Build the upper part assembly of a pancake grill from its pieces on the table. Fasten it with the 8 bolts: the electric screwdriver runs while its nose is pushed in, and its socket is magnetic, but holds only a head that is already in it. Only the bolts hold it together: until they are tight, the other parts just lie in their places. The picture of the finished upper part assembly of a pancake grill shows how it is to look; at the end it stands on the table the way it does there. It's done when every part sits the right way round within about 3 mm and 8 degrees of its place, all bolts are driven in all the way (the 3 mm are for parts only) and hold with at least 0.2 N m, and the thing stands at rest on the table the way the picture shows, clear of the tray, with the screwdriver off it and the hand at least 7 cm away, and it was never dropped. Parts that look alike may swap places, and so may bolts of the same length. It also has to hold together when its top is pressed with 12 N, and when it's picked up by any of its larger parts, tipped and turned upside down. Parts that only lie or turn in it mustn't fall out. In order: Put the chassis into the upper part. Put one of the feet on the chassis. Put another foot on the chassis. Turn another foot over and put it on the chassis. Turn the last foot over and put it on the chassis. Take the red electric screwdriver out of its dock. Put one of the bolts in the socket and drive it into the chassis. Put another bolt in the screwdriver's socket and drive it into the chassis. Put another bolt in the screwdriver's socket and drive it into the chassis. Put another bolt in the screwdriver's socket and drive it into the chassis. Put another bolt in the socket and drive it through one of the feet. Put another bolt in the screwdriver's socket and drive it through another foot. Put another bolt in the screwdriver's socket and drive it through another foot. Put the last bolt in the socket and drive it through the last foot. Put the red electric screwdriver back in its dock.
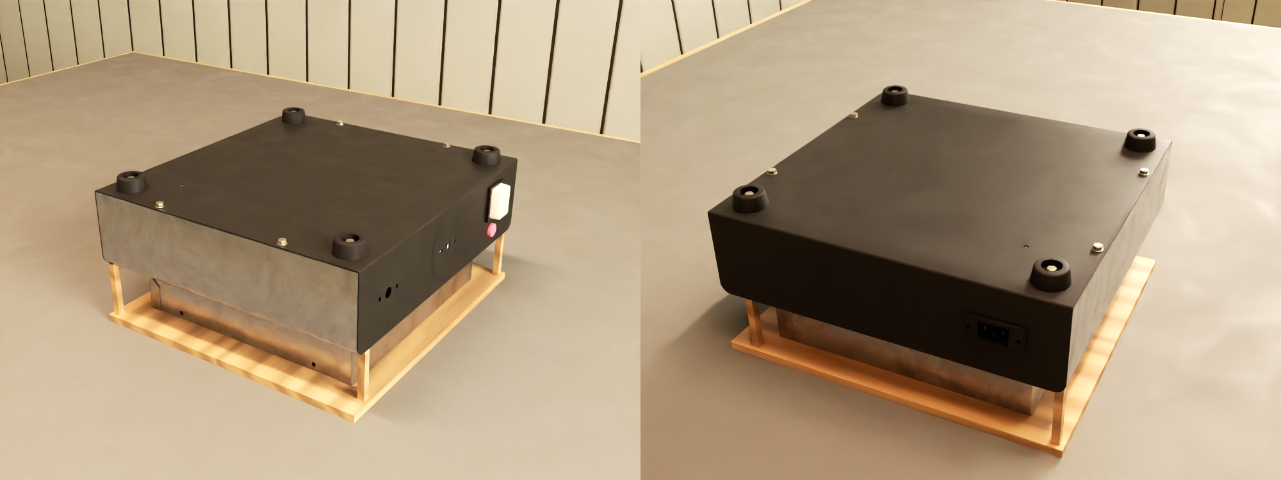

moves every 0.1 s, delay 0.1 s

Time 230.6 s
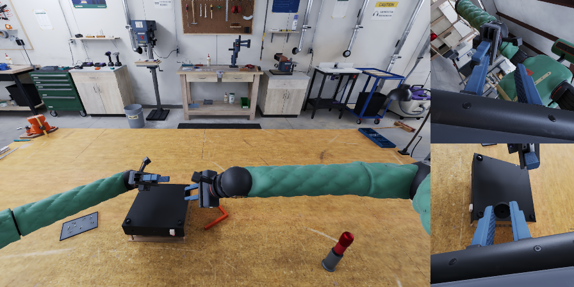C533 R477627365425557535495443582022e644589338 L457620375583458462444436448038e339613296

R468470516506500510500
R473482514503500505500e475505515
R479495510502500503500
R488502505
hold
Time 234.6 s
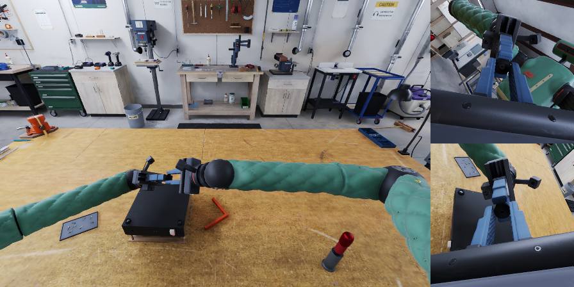C533 R461618373418543538503436577022e632598343 L462618373583458462444436448021e339614296

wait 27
R501498499500500500516
hold
hold
hold
R503497497 L500499499
R509495495 L497501501501500501500
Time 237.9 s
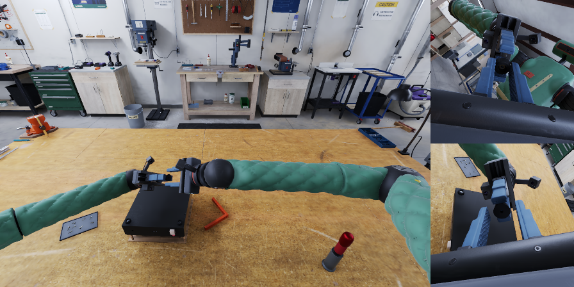C533 R462618373418543538503436577038e632597343 L462618373582458462444436448021e339614296

R518492492499500499500e514487495 L493504504502500503500
R528491488496501498500 L489507508503500504500
R536494486494502497500e529476487 L487509511504499505500
R545499486492503496500 L485512514505499507500
R551501487490504494504e538470478 L485512515507499510500
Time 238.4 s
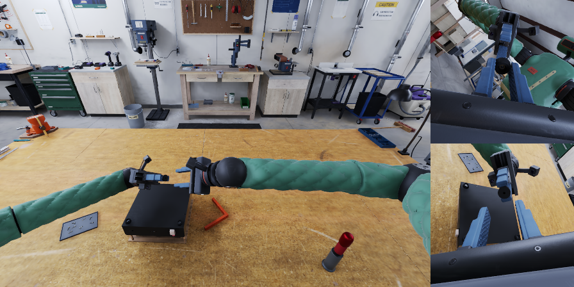C533 R473615369420547537502440580038e642591338 L457622376585464461447435446021e339613297

R553505487488505492500 L488513512510500515500
R553506488487505491507e534467477 L489513511512500518500
R553508488487505491500 L489513512514499519500e499479512
R553508488488506492503 L487513513514499519500
R554509488489506492500 L486513514514500520500
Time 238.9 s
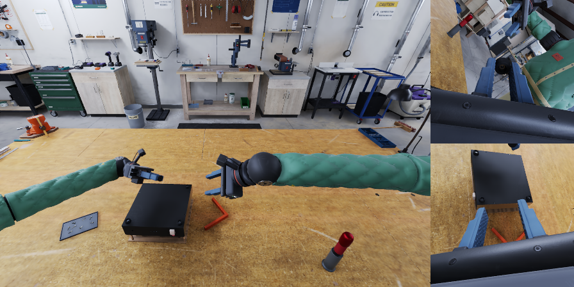C533 R500618363431564532503458590045e662576325 L449629384591495458465434433021e337604300

R553511487489506492500e528485469 L485515515513501520500
R553510489490506492500 L483515517514501520500e504484515
R553509490490506492505 L482516518514501520500
R552509490490506492500 L481515518513502519500
R553511488491507492500 L481518518513502520500
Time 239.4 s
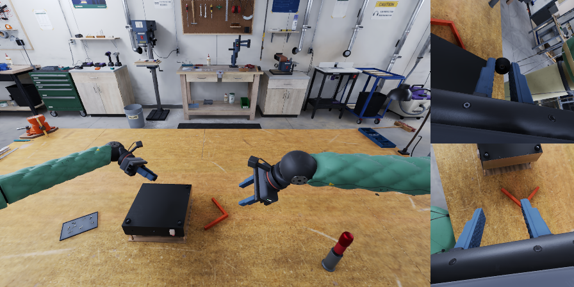C533 R528623358444579526509474596053e678568306 L440638393584538461487445418021e335593304

R553509489491507492500 L480516519513502520500
R554509489491507492505e517493467 L481515518513502520500
R553509490492507491500 L482515517513503519500e507487515
R552508490492507491500 L482514516512503520500
R553507490492508491500 L482511517512503520500
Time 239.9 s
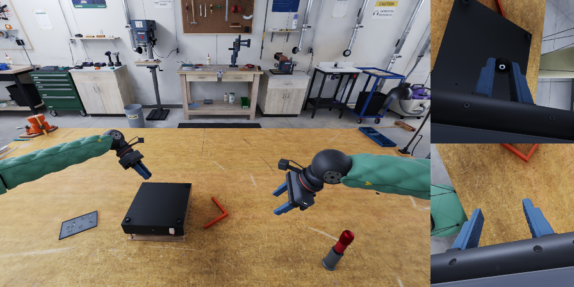C533 R556627353459589519519488597058e690562285 L429646403563572471500463407021e336585308

R553511489493508491505 L484516514512503520500
R553509489493508491500 L484513514512504520500
R553509489493508490503 L483513514511504520500
R552510489493509489500 L483514514510503518500
R552511489492510488504 L483517515509503516500
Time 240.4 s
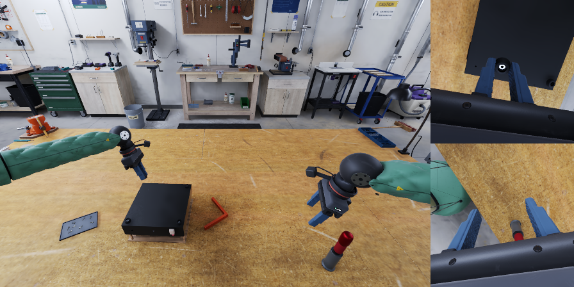C533 R584634348476597511532497595066e696563265 L419655412530594486504484401021e338579313

R553512489492511487500 L483520515508503516500
R551513490493510487500 L486522512507503514500
R545516491495507491500 L491520506506502512500
R534519493498504494500 L494517502505501509500
R516518496499502497500e500499503 L498512499
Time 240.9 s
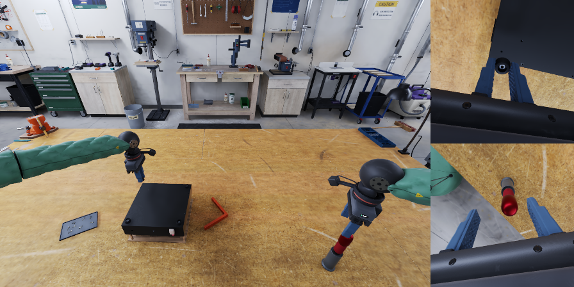C533 R611642343497600501548501588070e699563252 L412665419503600498501498400021e341579317

R505514498 L499508499
R499506499500501499500 L499504499
hold
hold
hold
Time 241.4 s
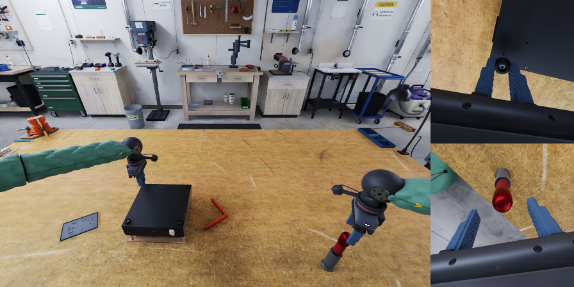C533 R615649342500600500550500587070e699564251 L411671419500600500501500400021e342581318

hold
hold
hold
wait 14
L500500499
L501502499
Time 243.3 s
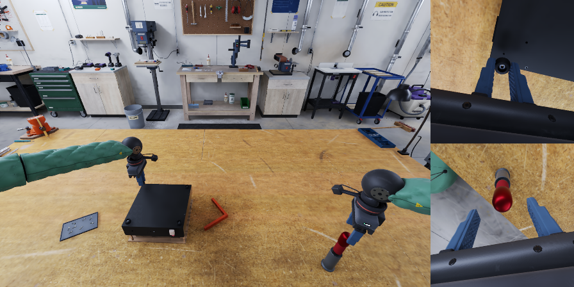C533 R615649342500600500550500587070e699564251 L411671419500600500501500400021e342581318

L502504499
L503504499
L503504499
L502503499
L501503499
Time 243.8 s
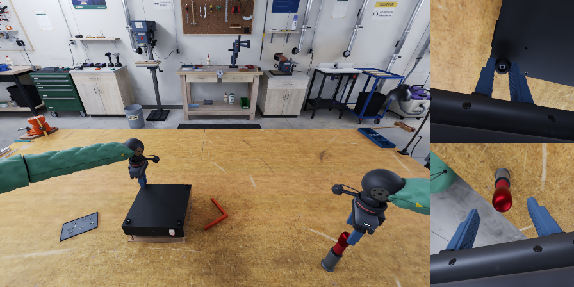C533 R615649342500600500550500587070e699564251 L413673419500600500501500400021e343582319

L501504499
L500504499
L500504499
L499503498
L499503498
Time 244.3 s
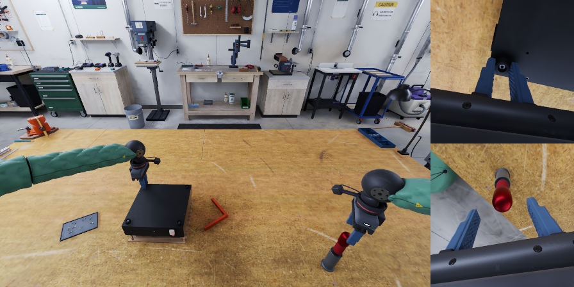C533 R615649342500600500550500587070e699564251 L414675420500600500501500400021e344583320

L499499499
hold
hold
hold
hold
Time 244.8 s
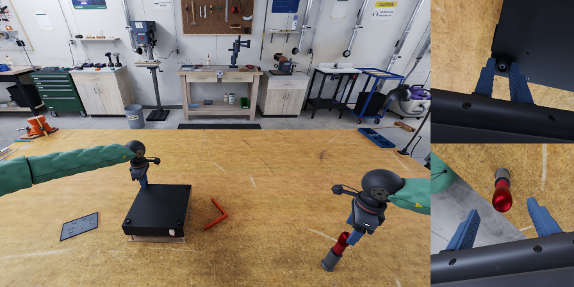C533 R615649342500600500550500587070e699564251 L414675420500600500501500400021e344583320

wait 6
R499502499 L499499498
R499510499
R499518499
R499525499
R500528499
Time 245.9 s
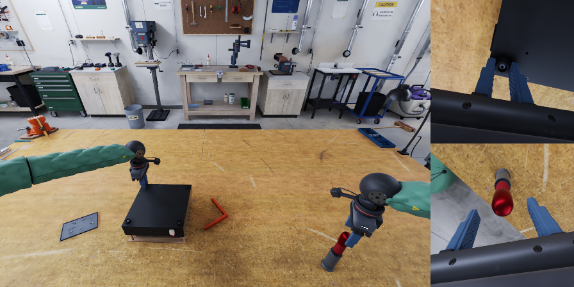C533 R615654342500600500550500587070e699565252 L414675419500600500501500400021e344583320

R499529499
R499525499
R499519499
R499511499
R499504499
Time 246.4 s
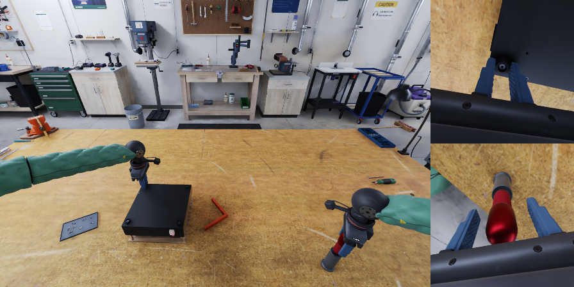C533 R616668342500600500550500587070e698568256 L414675419500600500501500400021e344583320

R499500499
hold
R499498499500500500460
R499498499500500500460
R499498499500500500460
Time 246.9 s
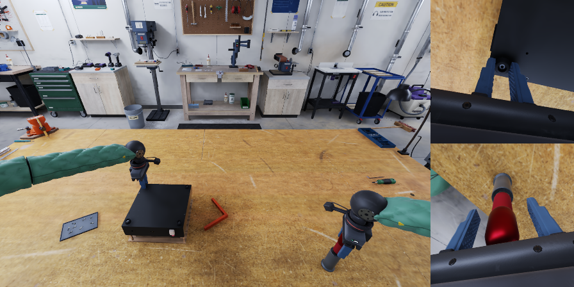C533 R615670342500600500550500587060e698568257 L414675419500600500501500400021e344583320

R499498499500500500460
R499498499500500500490
R499498499500500500490
R499498499500500500490
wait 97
L499499499500500500514
L499499499500500500511
hold
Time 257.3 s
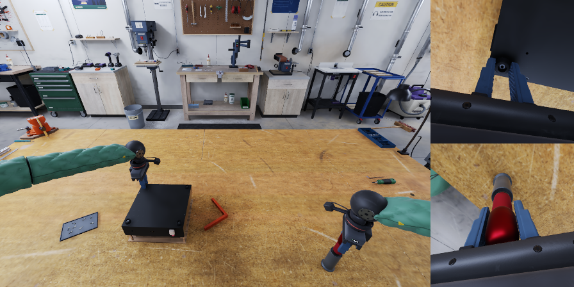C533 R615670342500600500550500587034e697568257 L413675419500600500501500400021e344583319

hold
R499496499 L500495499
R499492499 L499488499
R499485499 L495482497
R499479499 L488477493
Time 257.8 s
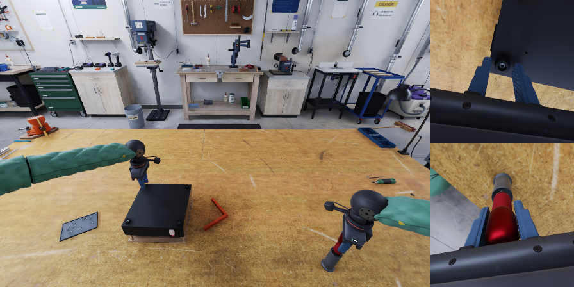C533 R615669342500600500550501587034e698568256 L414673419500600500501500400032e343582319

R498477498 L477480486501500500496
R499477498 L464491480
R499476499 L455503476500500500495
R499476500 L455509476
R499477500 L457512476499500500496
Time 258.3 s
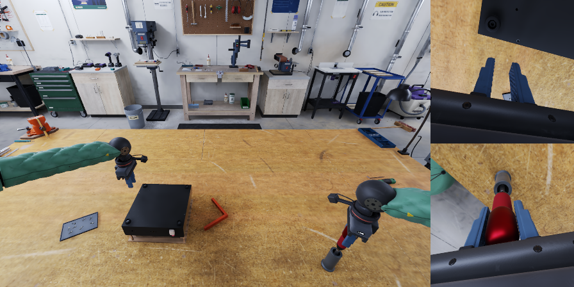C533 R615658342499600500550500587034e698566253 L400667412499600501501501400023e334579308

R500477500 L458514476e485499477
R500477500e500495503 L458516476500499500496
R500477499 L459517476
R500476498 L458519475500500500496
R500475498 L458520476
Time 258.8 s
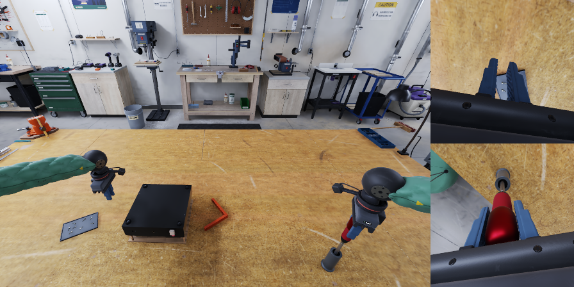C533 R615647342500600500550500587034e699564251 L377676399500600500501500400015e324578292

R500473499 L460521477
R500472500 L461525478
R500473500 L468529481
R500476500 L477532486
R500481499 L486531491500499501503
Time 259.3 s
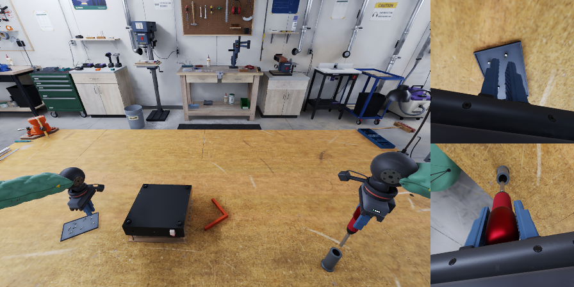C533 R616633342500600500550500587034e700562249 L357690388500600500501500400011e319579280

R500486499 L494524496
R501491499 L499514498501500500500
L501505498501501500495
hold
L501498499500500500500
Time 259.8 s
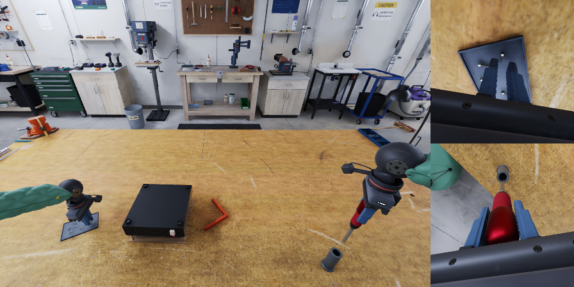C533 R616628342500600500550501587034e700562248 L353701385499600500501500400014e320583280

R500498499
hold
hold
hold
hold
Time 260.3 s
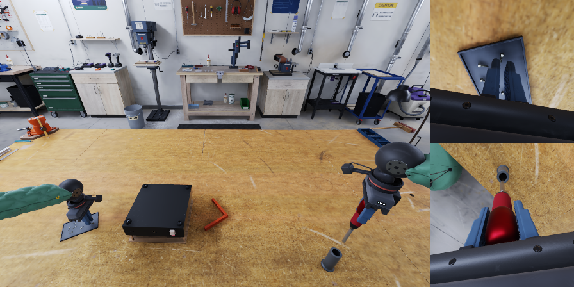C533 R616628342500600500550501587034e700562248 L353701385499600500501500400009e320583280

hold
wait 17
L500499500500499500500
L499501500500498500500
L499504501500497500500
L499504501500497500500
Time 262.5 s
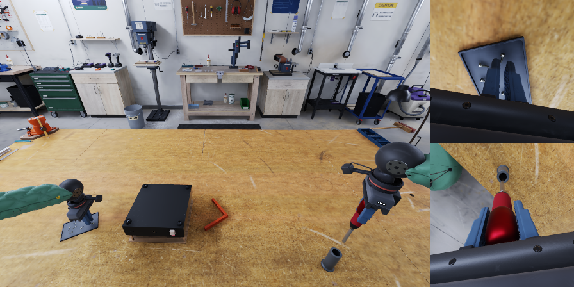C533 R616628342500600500550501587034e700562248 L353702386499600500503500400009e320583281

L500503501
L500502500
L500502499
L500502499
L501502499
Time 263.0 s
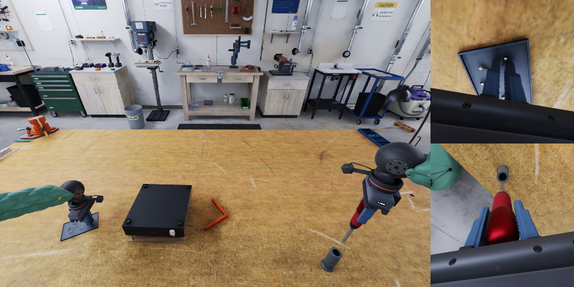C533 R616628342500600500550501587034e700562248 L353704386499600500505500400009e321585282

L501502499
L500502499
L500498499
hold
hold
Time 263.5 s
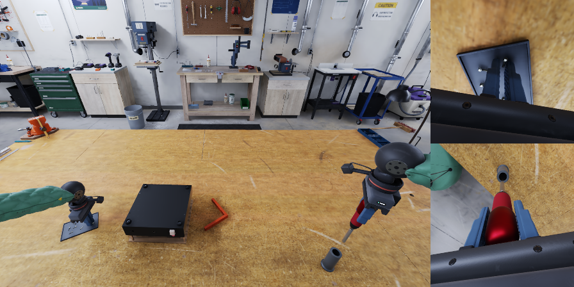C533 R616628343500600500550501587034e699562248 L353705386500600500505500400009e321585282

L500499499
hold
hold
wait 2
L500499499500500500491
hold
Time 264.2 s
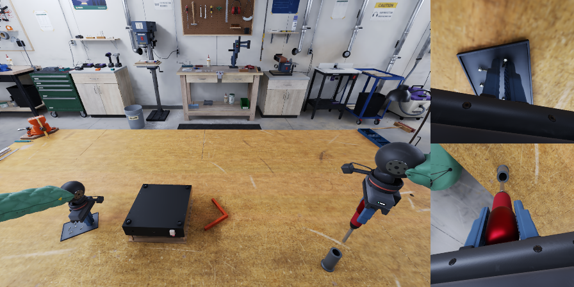C533 R616628342500600500550501587034e700562248 L353705386499600500505500400009e321585282

L500499499501500500500
hold
hold
hold
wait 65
R494497501 L500496499
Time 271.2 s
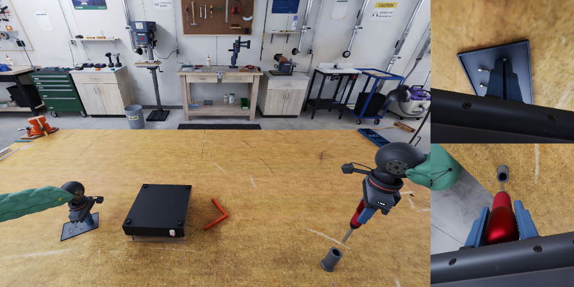C533 R616628342500600500550501587034e700562248 L353705386500600501505501400002e321585282

R484496504 L500492499
R471495508 L500488499500500499500
R459494512 L500486500500500498500
R453494514 L501483500500500495500
R450493515 L503478500500500492500
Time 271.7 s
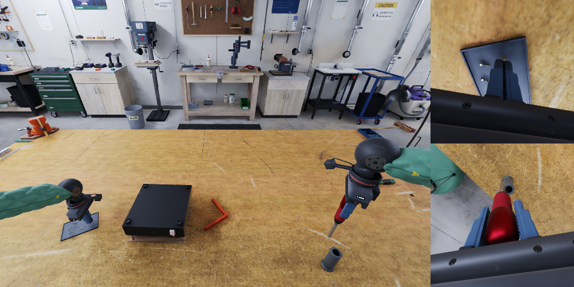C533 R602626347500600500550501587034e697563261 L353700386502600501505501400002e320584281

R450493515e480501562 L505473499500500488500
R450492514 L509468499500500485500e496494494
R450492514 L514465500500501484500
R450492515 L518465502500501485500
R450493516 L523470502500500486500
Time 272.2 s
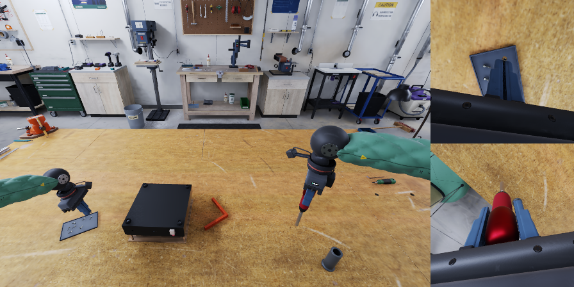C533 R575622355500600499550501587034e687562291 L358685387525597501504500400002e317578274

R450493516e465499556 L528473503500500486500
R451493515 L531477503500501487500e504502508
R452493515 L532478504500501487500
R453494514e460501547 L533484503500500487500
R451491516 L534480505501500486500
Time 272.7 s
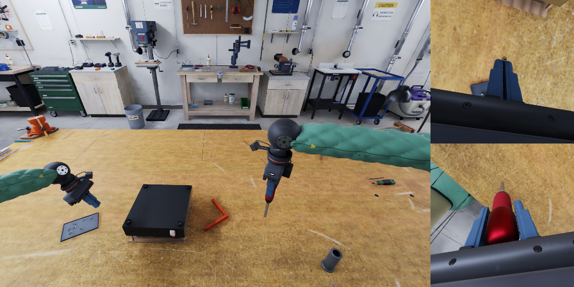C533 R548621363500600499550501587034e669564318 L373674388548588500503499400002e317579273

R452492515 L535483504500500485500
R452493514e455500540 L535485504500500484500
R452492514 L535485505501501485500
R452492514 L535486503501501486500
R450493514 L537487503500500485500
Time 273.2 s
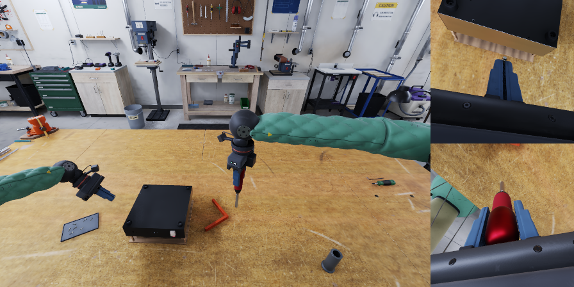C533 R521619372500600499550501587034e647563339 L392667392570572501502499400002e319583276

R451492515e449497531 L536487504500500484500
R450492516 L537488505501500484500e510518518
R451492516 L536490505501500485500
R451492515 L536491505500500486500
R452492514 L536494504500500487500
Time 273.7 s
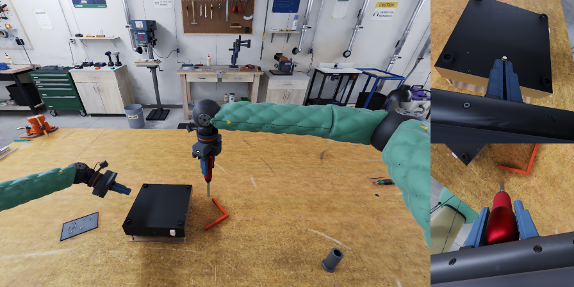C533 R495614380500600499550501587034e622560354 L411660394587550501502499400002e323588280

R451493514501500500500 L536497503501500487500
R451493514 L536500502501500487500
R451494515 L534500502500500487500
R451495515e445498512 L534500502500500487500e518526517
R452496515 L529500501501500489500
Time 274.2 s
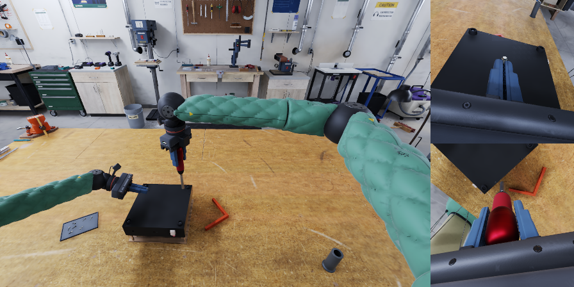C533 R467612388500600499550500587034e595559363 L430661397596528501501499400002e329599286

R453496515 L525499499501500491500
R454500514 L520499498500500494500
R459506512 L514499499
R472513508 L509499499
R490516503 L505498499
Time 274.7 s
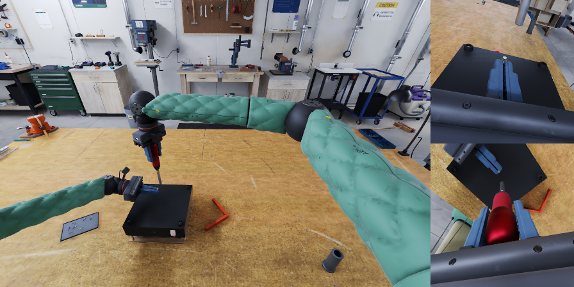C533 R443614396501600500550500587034e569559366 L440661397599516501501499400002e334607289

R501513500
hold
hold
R500497499
hold
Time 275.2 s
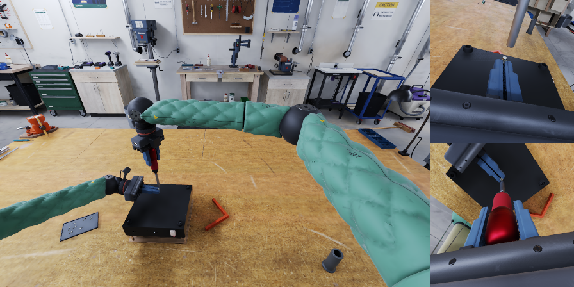C533 R442619396500600500550500587034e566562366 L441661397599517501501499400002e334607290

hold
hold
hold
hold
hold
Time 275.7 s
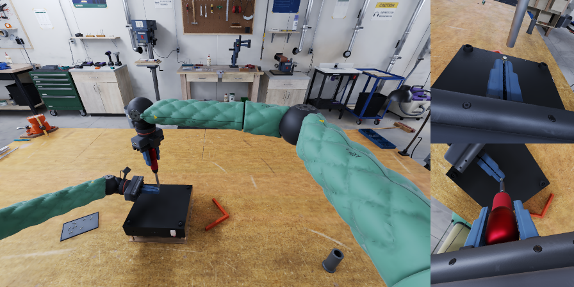C533 R442619396500600500550500587034e566562366 L441661397599517501501499400002e334607290

hold
hold
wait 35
R501499499 L502497498
R500501499 L502495498
R500501499 L502495498
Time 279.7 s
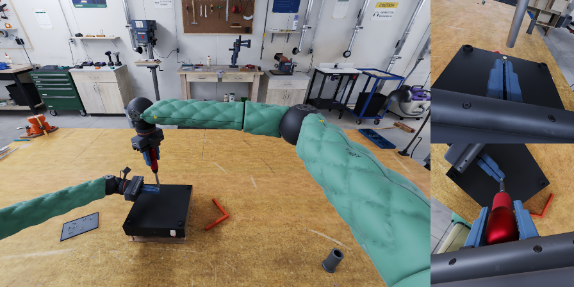C533 R442619396500600500550500587034e565562366 L441661397599517501501499400002e334607290

R500501499 L502495498
L502496499
L501497499
hold
hold
